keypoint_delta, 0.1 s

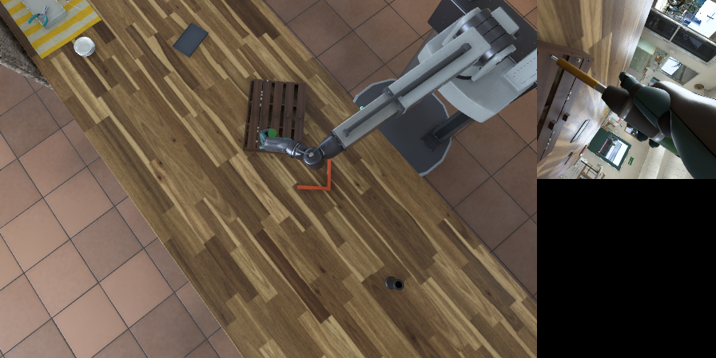R -25 1259 461, -31 26 92, -93 11 -34, 0, tips 64 97 78, 21 44 88, 5 35 82, -11 34 77, -28 41 74. Base. Camera 1434, -2 98 21, 100 2 0

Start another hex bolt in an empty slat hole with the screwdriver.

R500500500501501500501501500t501499501i500497494m500499492r500499494l500499498 B500500500
